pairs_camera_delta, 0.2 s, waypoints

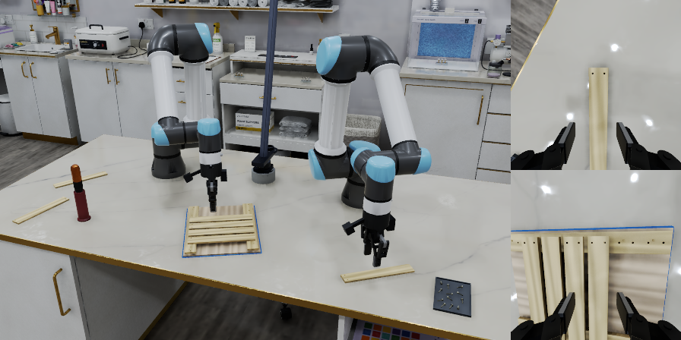R -149 118 1760, 3 97 25, -7 -25 97, 57. L 340 246 1456, 1 91 41, -22 -39 89, 56. Camera 905, -2 -91 -41

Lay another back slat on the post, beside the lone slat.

R: position x=+0 y=+0 z=+0 rotation rx=+0.0 ry=+0.0 rz=-0.1 | L: position x=+1 y=+4 z=+3
